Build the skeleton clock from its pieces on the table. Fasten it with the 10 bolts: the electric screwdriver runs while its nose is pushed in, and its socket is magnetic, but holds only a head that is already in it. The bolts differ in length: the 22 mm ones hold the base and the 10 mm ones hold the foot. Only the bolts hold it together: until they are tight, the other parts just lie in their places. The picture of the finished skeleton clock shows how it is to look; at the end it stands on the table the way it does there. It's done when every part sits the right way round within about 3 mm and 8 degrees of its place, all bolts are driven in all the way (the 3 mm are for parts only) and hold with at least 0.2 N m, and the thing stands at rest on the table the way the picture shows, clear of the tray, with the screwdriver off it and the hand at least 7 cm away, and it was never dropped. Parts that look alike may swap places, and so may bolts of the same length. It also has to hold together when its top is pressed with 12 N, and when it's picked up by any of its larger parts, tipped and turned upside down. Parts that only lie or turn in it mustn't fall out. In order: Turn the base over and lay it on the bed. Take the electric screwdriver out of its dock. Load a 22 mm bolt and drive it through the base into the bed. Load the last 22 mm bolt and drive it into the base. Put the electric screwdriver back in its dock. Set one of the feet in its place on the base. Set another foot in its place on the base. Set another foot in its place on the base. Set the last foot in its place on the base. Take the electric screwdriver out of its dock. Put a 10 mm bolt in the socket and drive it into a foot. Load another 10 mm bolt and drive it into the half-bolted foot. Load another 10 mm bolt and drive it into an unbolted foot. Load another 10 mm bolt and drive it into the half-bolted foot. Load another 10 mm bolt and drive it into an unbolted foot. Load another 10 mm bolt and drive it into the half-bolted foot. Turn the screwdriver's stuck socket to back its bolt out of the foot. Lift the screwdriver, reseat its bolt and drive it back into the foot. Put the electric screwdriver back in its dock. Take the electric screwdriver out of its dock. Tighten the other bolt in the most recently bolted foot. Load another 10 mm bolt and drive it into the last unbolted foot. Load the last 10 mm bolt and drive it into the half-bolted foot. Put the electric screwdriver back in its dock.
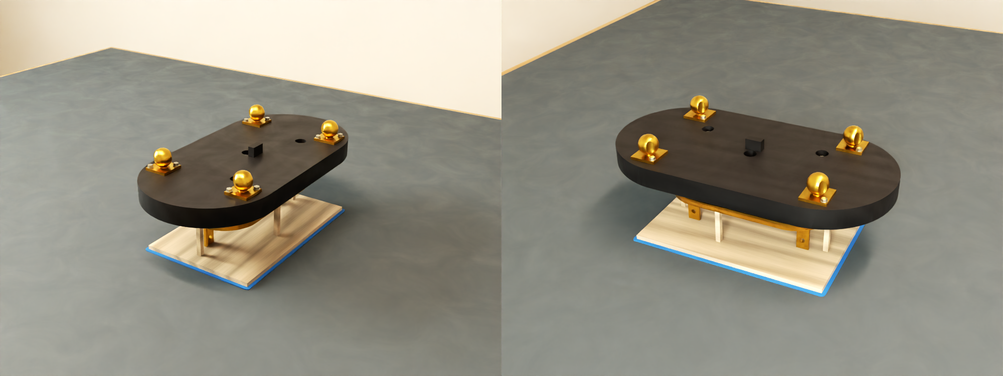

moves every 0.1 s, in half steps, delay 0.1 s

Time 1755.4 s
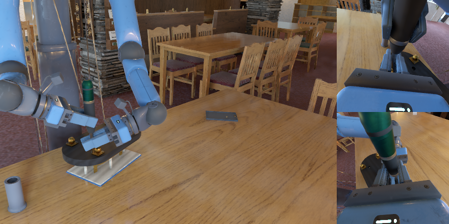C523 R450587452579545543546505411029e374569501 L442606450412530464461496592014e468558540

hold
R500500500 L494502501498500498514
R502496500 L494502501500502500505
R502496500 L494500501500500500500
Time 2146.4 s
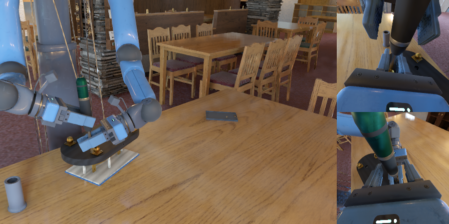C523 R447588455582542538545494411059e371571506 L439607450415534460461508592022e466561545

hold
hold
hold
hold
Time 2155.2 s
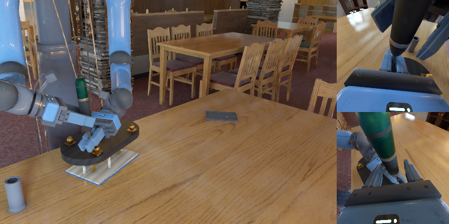C523 R447588455582542538545494411059e371571506 L443607446464534413409509541014e453573574

hold
hold
hold
hold
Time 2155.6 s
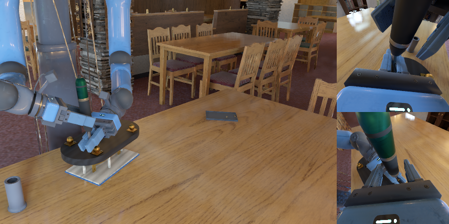C523 R447588455582542538545494411059e371571506 L443607446464534413409509542014e453573574

hold
hold
hold
hold
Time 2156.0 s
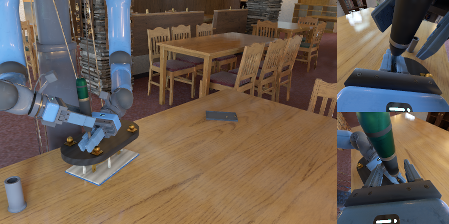C523 R447588455582542538545494411059e371571506 L443607446463534413410509542014e453573574

hold
hold
hold
hold
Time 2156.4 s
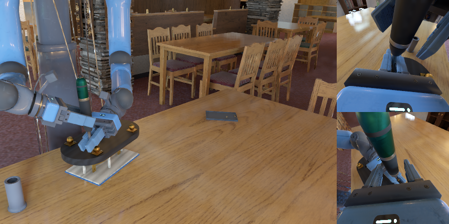C523 R447588455582542538545494411059e371571506 L443607446464534413409509541014e453573574

hold
hold
hold
hold
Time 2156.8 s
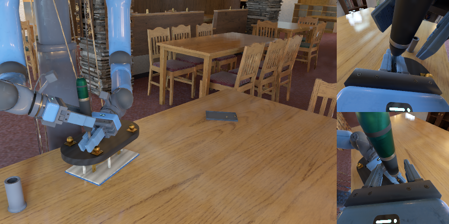C523 R447588455582542538545494411059e371571506 L443607446463534414410508542014e453573574

hold
hold
hold
hold
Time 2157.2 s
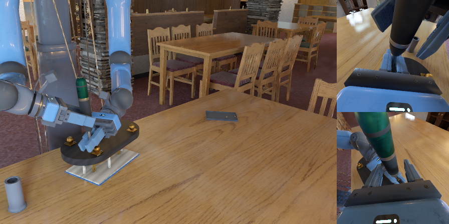C523 R447588455582542538545494411059e371571506 L443607446464534413409509542014e453573574

hold
hold
hold
hold
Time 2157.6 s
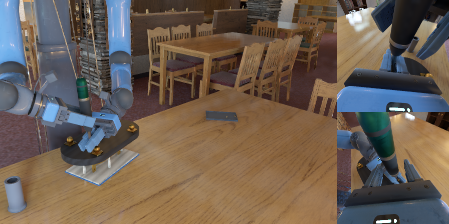C523 R447588455582542538545494411059e371571506 L443607446463534413409509542014e453573574

hold
hold
hold
hold
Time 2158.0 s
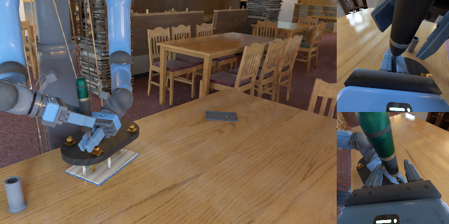C523 R447588455582542538545494411059e371571506 L443607446464534413409509541014e453573574

hold
hold
hold
hold
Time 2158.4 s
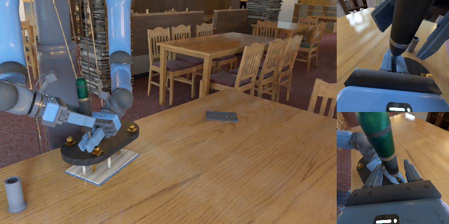C523 R447588455582542538545494411059e371571506 L443607446463534413409509542014e453573574

hold
hold
hold
hold
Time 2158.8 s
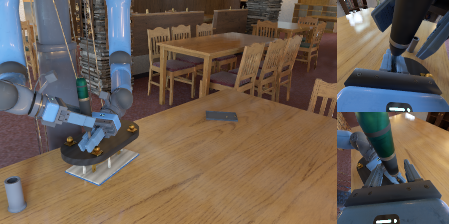C523 R447588455582542538545494411059e371571506 L443607446464534413409509541014e453573574

hold
hold
hold
hold
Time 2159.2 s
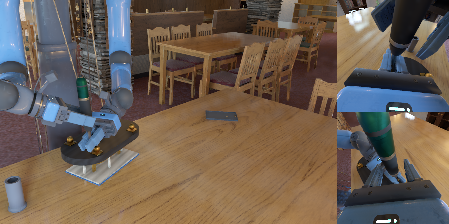C523 R447588455582542538545494411059e371571506 L443607446463534413410508542014e453573574

L496502503500500502515
L498502502500500502508
hold
hold
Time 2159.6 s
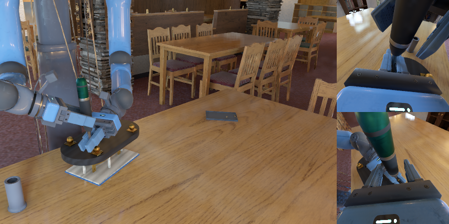C523 R447588455582542538545494411059e371571506 L443607446463534413409508542019e453573574

L498498500
hold
hold
hold
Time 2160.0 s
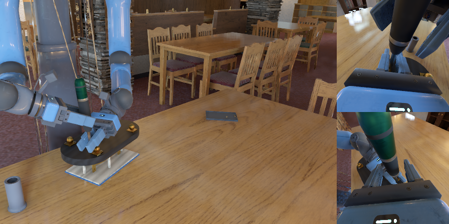C523 R447588455582542538545494411059e371571506 L443607446463534413409508542022e453573574

hold
hold
hold
hold
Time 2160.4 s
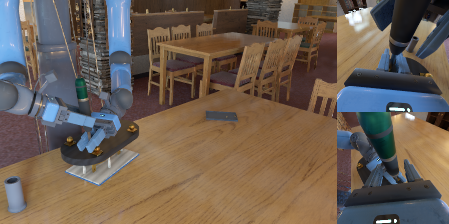C523 R447588455582542538545494411059e371571506 L443607446463534413409508542022e453573574

hold
hold
hold
hold
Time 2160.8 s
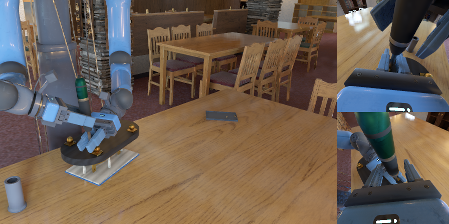C523 R447588455582542538545494411059e371571506 L443607446463534413409508542022e453573574

hold
hold
hold
hold
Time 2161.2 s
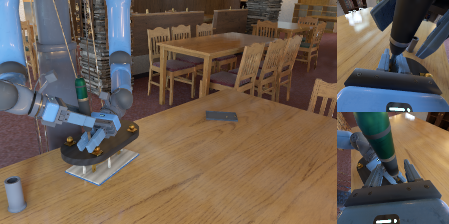C523 R447588455582542538545494411059e371571506 L443607446463534413409508542022e453573574

hold
hold
hold
hold
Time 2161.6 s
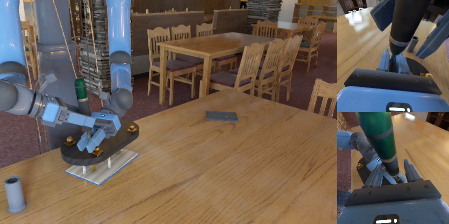C523 R447588455582542538545494411059e371571506 L443607446463534413409508542022e453573574

hold
hold
hold
hold
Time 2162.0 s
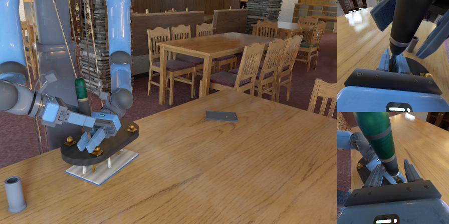C523 R447588455582542538545494411059e371571506 L443607446463534413409508542022e453573574

hold
hold
hold
hold
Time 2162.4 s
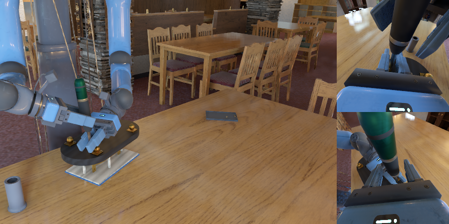C523 R447588455582542538545494411059e371571506 L443607446463534413409508542022e453573574

hold
hold
hold
hold
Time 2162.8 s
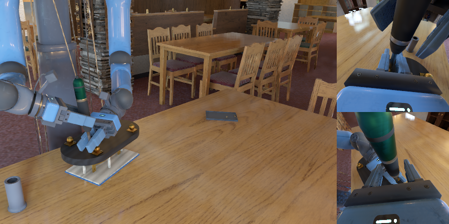C523 R447588455582542538545494411059e371571506 L443607446463534413409508542022e453573574

hold
hold
hold
hold
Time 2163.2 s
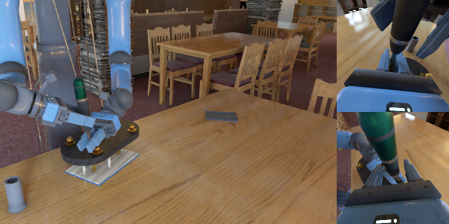C523 R447588455582542538545494411059e371571506 L443607446463534413409508542022e453573574

hold
hold
hold
hold
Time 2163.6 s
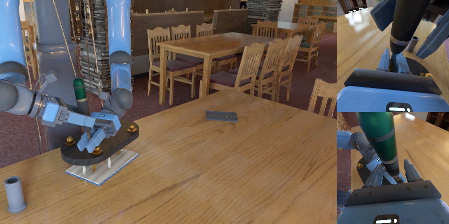C523 R447588455582542538545494411059e371571506 L443607446463534413409508542022e453573574

hold
hold
hold
hold
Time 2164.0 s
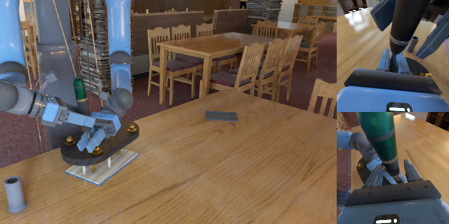C523 R447588455582542538545494411059e371571506 L443607446463534413409508542022e453573574

hold
hold
hold
hold
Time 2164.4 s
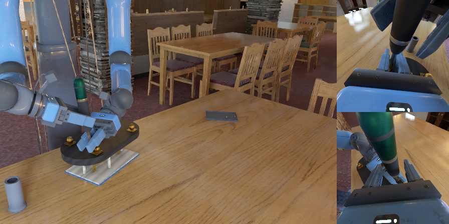C523 R447588455582542538545494411059e371571506 L443607446463534413409508542022e453573574

hold
hold
hold
hold
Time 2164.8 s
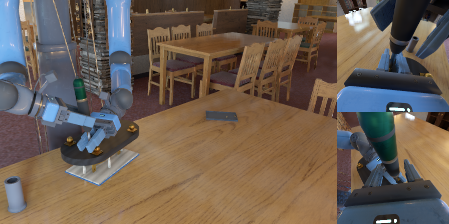C523 R447588455582542538545494411059e371571506 L443607446463534413409508542022e453573574

hold
hold
hold
hold
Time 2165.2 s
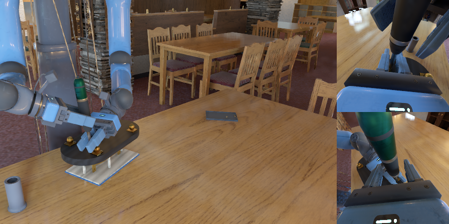C523 R447588455582542538545494411059e371571506 L443607446463534413409508542022e453573574

hold
hold
hold
hold
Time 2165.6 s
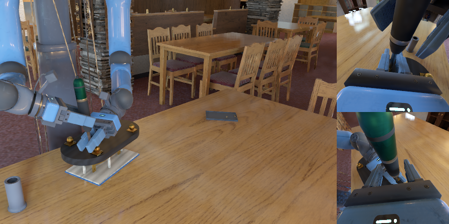C523 R447588455582542538545494411059e371571506 L443607446463534413409508542022e453573574

hold
hold
hold
hold
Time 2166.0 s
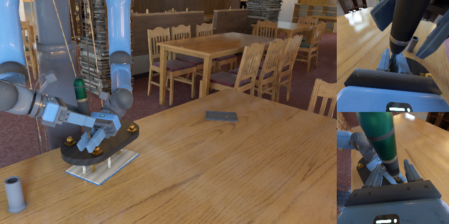C523 R447588455582542538545494411059e371571506 L443607446463534413409508542022e453573574

hold
hold
hold
L498500500502510500500
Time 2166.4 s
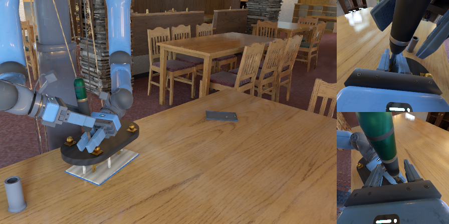C523 R447588455582542538545494411059e371571506 L443607446463534413409508542022e453573574

R500500498502500500500 L494500503502522500500
R501500496504498499500 L494498503502530500500
R501500496504498499500 L494498503502532500500
R499500496504500499500 L494500503504532499500
